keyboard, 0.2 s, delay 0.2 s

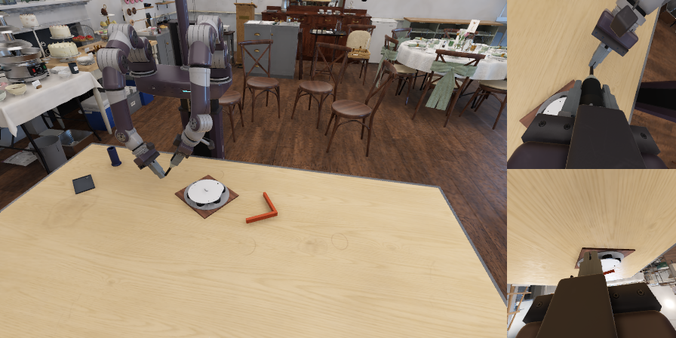R -391 713 911, 56 81 -18, 32 0 95, 1. L -301 601 880, -55 81 19, 2 -21 98, 37. Base. Camera 782, 1 59 80, 100 -2 0

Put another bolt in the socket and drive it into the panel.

R> z11 L> s1 x10
